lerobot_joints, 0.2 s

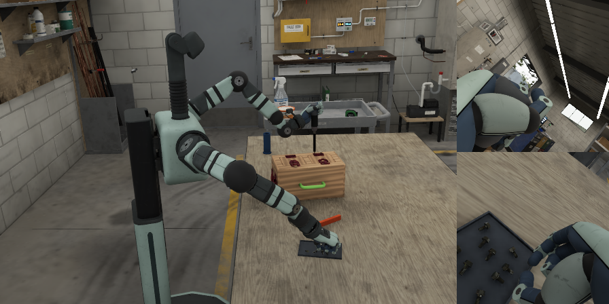R joints 131 77 12 109 13 18 -46, 464 -400 27, 10 28 -95, 93 -36 0, 2, tips 14 29 90, 15 51 91, 6 37 63, -8 34 55. L joints 124 3 14 90 8 80 81, 699 137 379, 76 -57 32, -51 -82 -26, 0, tips 32 -53 86, 17 -31 67, 4 -27 63, -7 -24 58. Torso joints 693. Base. Camera -135 -1635 892, 20 92 -34, 97 -23 -5
{"right_j1.pos": 130.6, "right_j2.pos": 76.9, "right_j3.pos": 11.9, "right_j4.pos": 109.0, "right_j5.pos": 12.7, "right_j6.pos": 18.2, "right_j7.pos": -45.8, "right_grip.pos": 3, "right_thumb_x.pos": 14.3, "right_thumb_y.pos": 28.8, "right_thumb_z.pos": 90.1, "right_index_x.pos": 15.4, "right_index_y.pos": 50.6, "right_index_z.pos": 91.3, "right_middle_x.pos": 5.7, "right_middle_y.pos": 36.6, "right_middle_z.pos": 62.6, "right_ring_x.pos": -8.4, "right_ring_y.pos": 33.8, "right_ring_z.pos": 55.3, "left_j1.pos": 124.1, "left_j2.pos": 3.0, "left_j3.pos": 14.3, "left_j4.pos": 89.7, "left_j5.pos": 7.7, "left_j6.pos": 79.8, "left_j7.pos": 80.7, "left_grip.pos": 0, "left_thumb_x.pos": 31.8, "left_thumb_y.pos": -53.1, "left_thumb_z.pos": 85.8, "left_index_x.pos": 16.6, "left_index_y.pos": -31.0, "left_index_z.pos": 66.8, "left_middle_x.pos": 4.4, "left_middle_y.pos": -27.0, "left_middle_z.pos": 62.6, "left_ring_x.pos": -7.5, "left_ring_y.pos": -24.2, "left_ring_z.pos": 57.7, "t1.pos": 693.0, "forward.pos": 0.0, "left.pos": 0.0, "turn_left.pos": 0.0}

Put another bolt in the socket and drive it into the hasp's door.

{"right_j1.pos": 130.5, "right_j2.pos": 76.9, "right_j3.pos": 11.9, "right_j4.pos": 109.0, "right_j5.pos": 12.6, "right_j6.pos": 18.2, "right_j7.pos": -45.8, "right_grip.pos": 2, "right_thumb_x.pos": 14.3, "right_thumb_y.pos": 28.7, "right_thumb_z.pos": 90.1, "right_index_x.pos": 15.4, "right_index_y.pos": 50.7, "right_index_z.pos": 91.4, "right_middle_x.pos": 5.7, "right_middle_y.pos": 36.6, "right_middle_z.pos": 62.8, "right_ring_x.pos": -8.4, "right_ring_y.pos": 33.8, "right_ring_z.pos": 55.9, "left_j1.pos": 124.0, "left_j2.pos": 2.9, "left_j3.pos": 14.2, "left_j4.pos": 89.7, "left_j5.pos": 7.7, "left_j6.pos": 79.7, "left_j7.pos": 80.7, "left_grip.pos": 0, "left_thumb_x.pos": 27.5, "left_thumb_y.pos": -63.1, "left_thumb_z.pos": 79.8, "left_index_x.pos": 16.8, "left_index_y.pos": -37.0, "left_index_z.pos": 42.8, "left_middle_x.pos": 5.4, "left_middle_y.pos": -38.0, "left_middle_z.pos": 42.6, "left_ring_x.pos": -7.3, "left_ring_y.pos": -37.1, "left_ring_z.pos": 41.7, "t1.pos": 693.1, "forward.pos": -0.1, "left.pos": 0.2, "turn_left.pos": 0.0}
